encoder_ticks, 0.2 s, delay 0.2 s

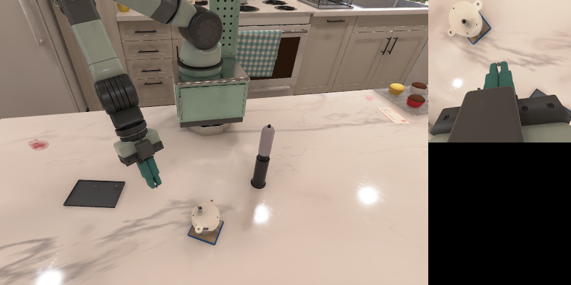R joints 74 57 53 119 -62 22 -12, 419 -211 135, 33 22 -92, 50 -87 -3, 6. Camera 847 -150 596, -76 16 -63, 19 98 2
2892,2696,2647,3399,1342,2299,1911,6

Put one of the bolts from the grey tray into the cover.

2628,2609,2354,3473,1328,1890,1997,0
